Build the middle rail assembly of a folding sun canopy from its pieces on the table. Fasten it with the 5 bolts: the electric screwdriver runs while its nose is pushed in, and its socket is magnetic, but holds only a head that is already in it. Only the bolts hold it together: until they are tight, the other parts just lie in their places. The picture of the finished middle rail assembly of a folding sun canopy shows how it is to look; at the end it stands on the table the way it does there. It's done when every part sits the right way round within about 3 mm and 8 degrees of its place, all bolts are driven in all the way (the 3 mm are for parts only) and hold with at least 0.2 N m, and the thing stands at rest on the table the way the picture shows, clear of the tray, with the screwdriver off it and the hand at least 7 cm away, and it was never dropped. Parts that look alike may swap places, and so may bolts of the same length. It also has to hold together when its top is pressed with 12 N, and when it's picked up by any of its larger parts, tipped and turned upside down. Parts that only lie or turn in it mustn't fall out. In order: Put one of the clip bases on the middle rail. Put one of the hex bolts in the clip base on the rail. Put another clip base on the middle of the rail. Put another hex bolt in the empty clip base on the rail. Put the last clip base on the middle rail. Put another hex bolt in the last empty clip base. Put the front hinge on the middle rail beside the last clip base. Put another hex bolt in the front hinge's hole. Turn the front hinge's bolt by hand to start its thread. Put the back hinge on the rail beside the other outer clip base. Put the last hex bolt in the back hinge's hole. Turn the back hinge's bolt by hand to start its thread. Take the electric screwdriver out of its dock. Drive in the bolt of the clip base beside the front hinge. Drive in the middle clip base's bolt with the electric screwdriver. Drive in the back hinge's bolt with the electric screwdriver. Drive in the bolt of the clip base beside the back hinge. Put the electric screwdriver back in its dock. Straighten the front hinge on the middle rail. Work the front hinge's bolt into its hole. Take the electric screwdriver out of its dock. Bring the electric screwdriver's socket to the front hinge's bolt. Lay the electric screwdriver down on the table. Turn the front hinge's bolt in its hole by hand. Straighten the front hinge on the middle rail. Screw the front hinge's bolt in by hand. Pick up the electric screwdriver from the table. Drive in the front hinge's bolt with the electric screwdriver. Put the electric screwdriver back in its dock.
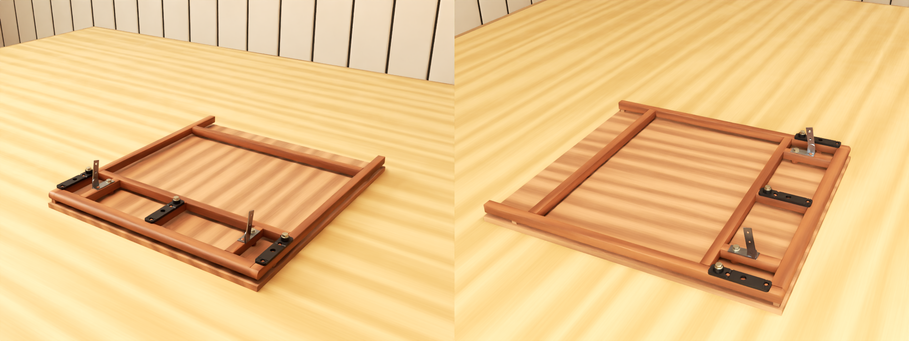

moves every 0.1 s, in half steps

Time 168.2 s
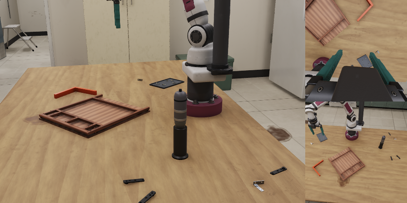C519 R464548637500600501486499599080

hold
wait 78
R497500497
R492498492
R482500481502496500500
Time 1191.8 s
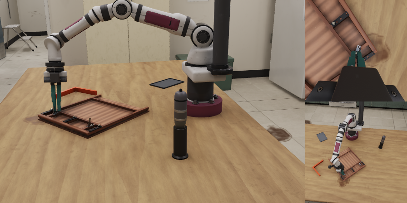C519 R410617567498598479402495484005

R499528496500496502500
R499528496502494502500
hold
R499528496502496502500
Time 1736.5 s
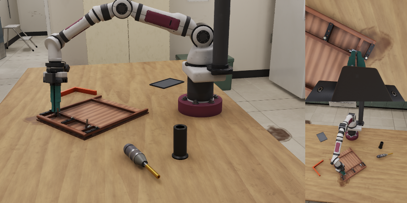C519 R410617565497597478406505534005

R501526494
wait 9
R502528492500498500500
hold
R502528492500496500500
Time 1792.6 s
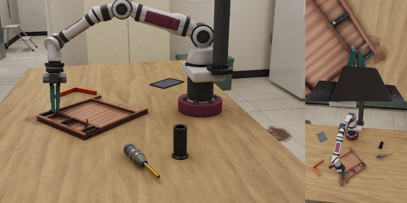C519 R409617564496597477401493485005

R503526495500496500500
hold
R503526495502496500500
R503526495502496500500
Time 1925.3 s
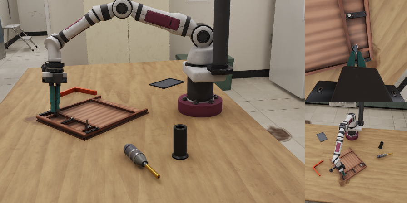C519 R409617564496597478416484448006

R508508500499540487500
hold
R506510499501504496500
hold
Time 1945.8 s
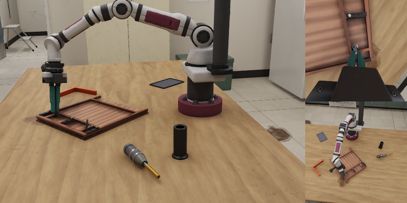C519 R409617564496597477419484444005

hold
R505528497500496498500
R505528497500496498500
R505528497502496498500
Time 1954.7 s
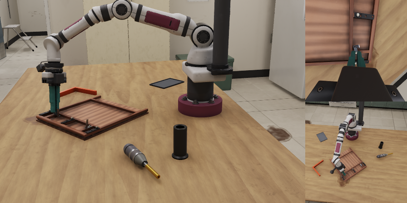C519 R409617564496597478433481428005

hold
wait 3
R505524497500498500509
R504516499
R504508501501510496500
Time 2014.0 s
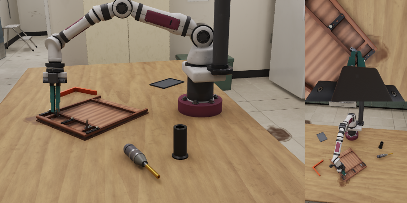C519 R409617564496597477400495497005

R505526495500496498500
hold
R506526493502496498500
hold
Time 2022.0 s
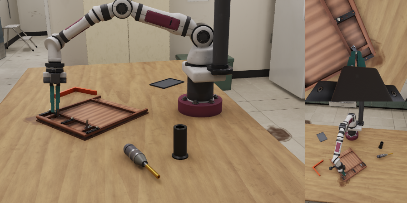C519 R409617564496597477405489469005

hold
hold
R505526495500498498500
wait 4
R505522495502498498509
R505514497
R506508499501510496500
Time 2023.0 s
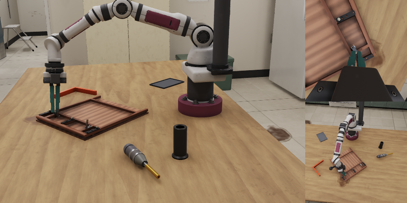C519 R409617564496597478406489469005

R506508499498532489500
R506508499499542487500
R506510499500526492500
hold
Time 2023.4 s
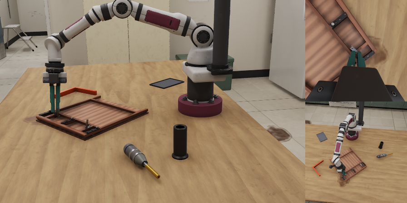C519 R409617564496597478401493490005

hold
hold
R506508499501500496490
hold
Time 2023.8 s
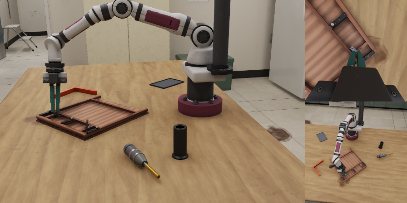C519 R409617564496597478401494490005

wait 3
R504512499
R505514497
R505518497
R503520497
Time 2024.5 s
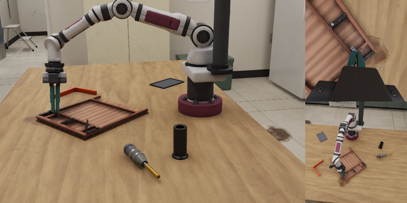C519 R409617564496597478401494490005

R503522495
R503526495
R503526495500500500500
hold
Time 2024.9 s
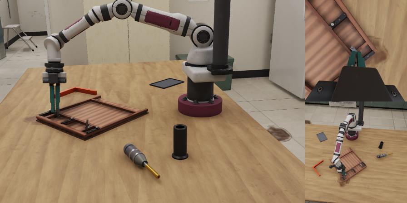C519 R409617564496597478401494490005

hold
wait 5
R503526495500498498500
hold
R503526495500498500500
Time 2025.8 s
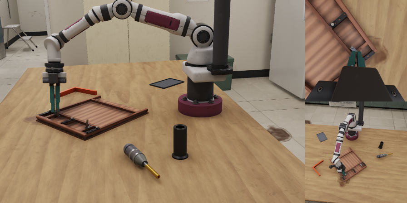C519 R409617564497597477401494490005

hold
R503526495500496500500
hold
R503526495502496498500
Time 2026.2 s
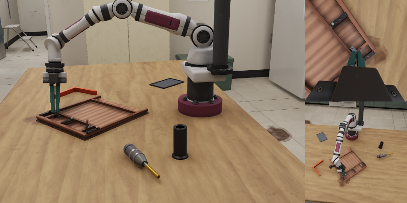C519 R409617564496597477401493488005

hold
R503526495500496500500
hold
hold
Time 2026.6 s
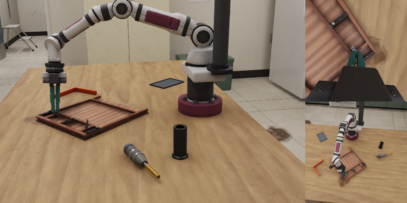C519 R409617564496597477401493487005

R505526495502496498500
hold
R505526495500496500500
hold
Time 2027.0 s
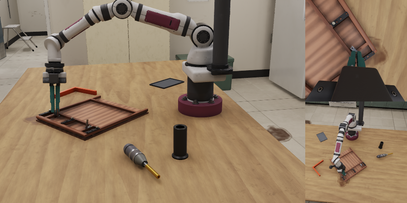C519 R409617564496597477401492485005

R505526495500496498500
hold
R505526495502496498500
hold
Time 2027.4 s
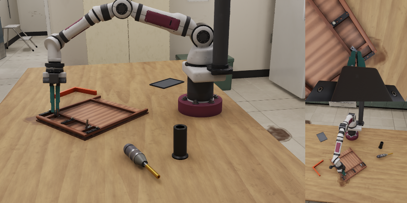C519 R409617564496597478402492484005

R505526495500496500500
hold
R503526495500496498500
R503526495500494498500
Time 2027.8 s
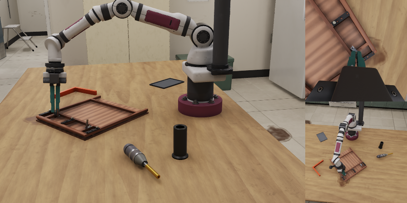C519 R409617564496597477402492483005

hold
hold
R505528495502496500500
hold
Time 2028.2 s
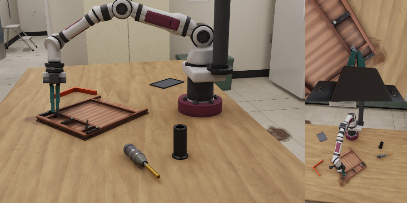C519 R409617564496597477402492481005

hold
R505528495500496498500
hold
R505528495502496498500
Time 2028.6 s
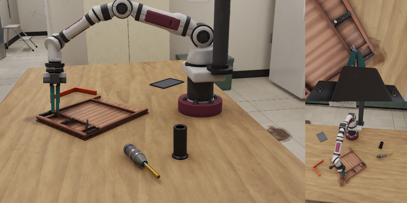C519 R409617564496597477403491480005

R503528495502496498500
hold
R503528495500496498500
R503528495500496500500
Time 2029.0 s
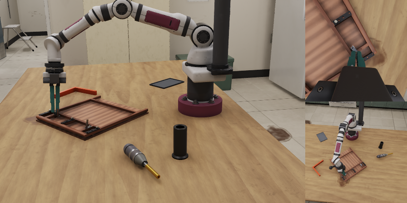C519 R409617564496597478403491478005

R503528495500496500500
R503526495502496500500
hold
R503526495500496500500
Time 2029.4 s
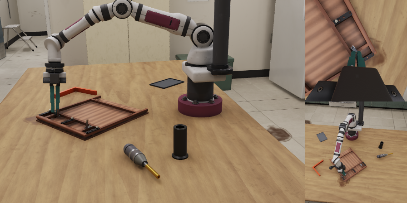C519 R409617564496597478403491477005

hold
R505526495502496498500
R505526495502494498500
hold
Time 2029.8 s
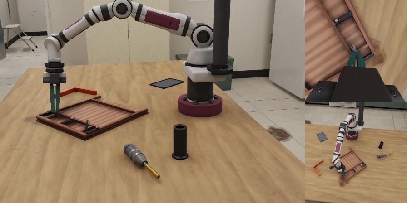C519 R409617564496597478404491475005

R505526495500496500500
R505528495500496500500
hold
R505528495502496498500
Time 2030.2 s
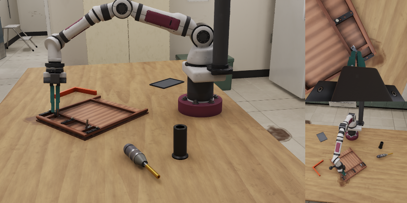C519 R409617564496597477404490474005

R505528495502494498500
hold
hold
R505526495500496500500
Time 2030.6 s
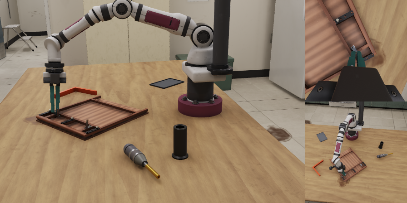C519 R409617564496597477404490473005

hold
R505526495502494498500
hold
hold
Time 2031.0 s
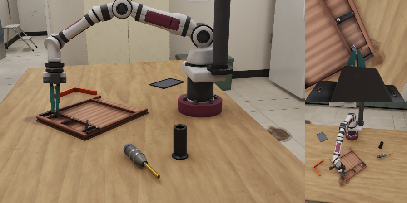C519 R409617564496597478405489471005

R505526495500496500500
hold
R505526495500496498500
R503526495502496498500
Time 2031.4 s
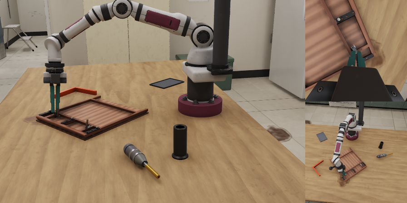C519 R409617564496597477405489469005

hold
R503526495500496500500
R503526495500496500500
hold
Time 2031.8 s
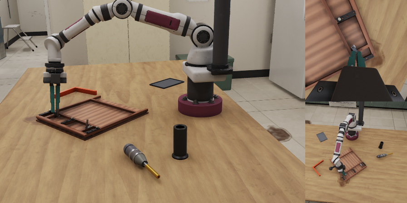C519 R409617564496597477406489468005

R503526495502496498500
hold
R505526495500496500500
R505526495500496500500
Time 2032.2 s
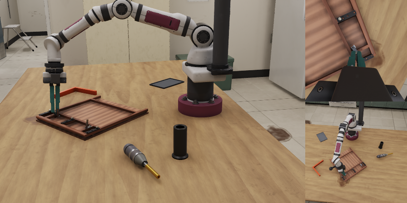C519 R409617564496597477406488467005

hold
R503526495502496498500
R503526495502494498500
hold
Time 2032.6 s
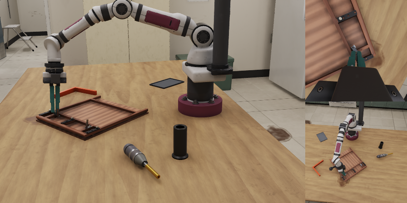C519 R409617564496597478407489465005

R503526495500496500500
hold
R505526495500496500500
hold
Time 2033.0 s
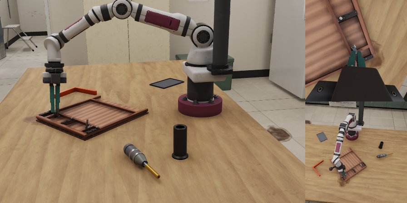C519 R409617564496597477408488464005

R505526495500496500500
hold
R505526495502494498500
hold
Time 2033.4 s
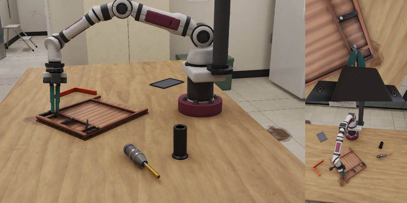C519 R409617564496597478408487462005

hold
hold
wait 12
R505526495500498498509
R505518497
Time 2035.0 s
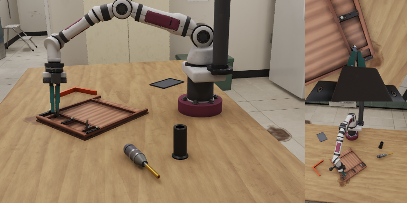C519 R409617564496597478409487461005

R504510499500500498500
R504508499501512496500
R504508499499526494500
R504508499499522494500
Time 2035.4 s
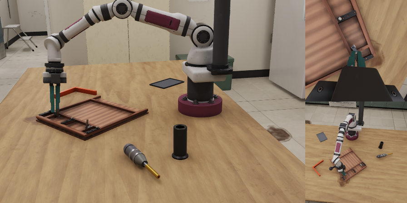C519 R409617564496597478406489469005

hold
hold
hold
hold
R504508499500500498490
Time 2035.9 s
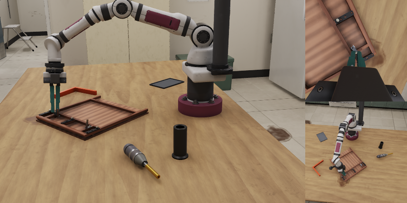C519 R409617564496597478404490473005

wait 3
R504510499
R505512497
R505516497
R505518497
R505522497
R503524497
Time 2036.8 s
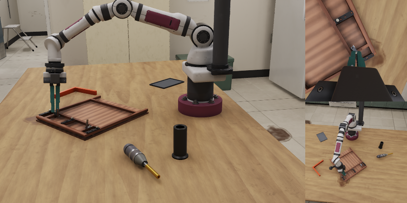C519 R409617564496597477404490473005

R503526495
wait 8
R503528495
hold
R505528495500498498500
R505528495500496500500
